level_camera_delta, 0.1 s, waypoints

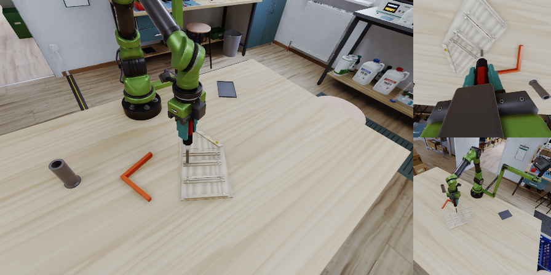R -25 393 374, 0 100 1, -56 0 -83, 28. Camera 584, 6 74 67, 100 -8 0

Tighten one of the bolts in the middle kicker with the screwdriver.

R498511501499500500472
